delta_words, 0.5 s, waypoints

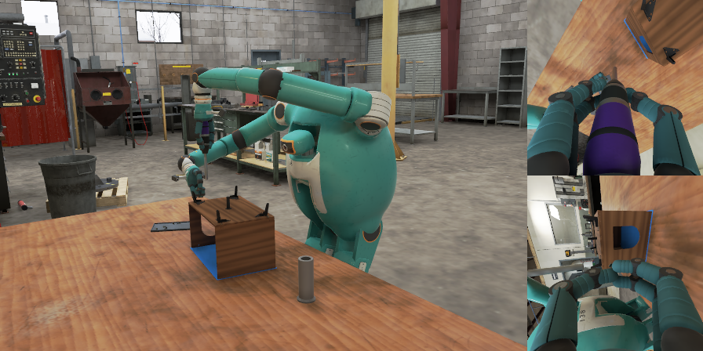R -244 400 1716, 35 26 -90, -13 97 22, 0, tips 0 -5 128, 12 5 130, -12 4 130. L -217 229 1676, -3 100 1, -31 0 -95, 21, tips 0 20 144, 12 -19 146, -12 -18 146. Base. Camera 1319, -1 20 98, 100 3 0

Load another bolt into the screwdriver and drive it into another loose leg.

R left 29 down 21 away 10 tipaway 30 cw 16 tipright 26t500502499i500498499m500499500 L up 1 tipaway 0 close 14t500470485i500526488m500522490 B500500500
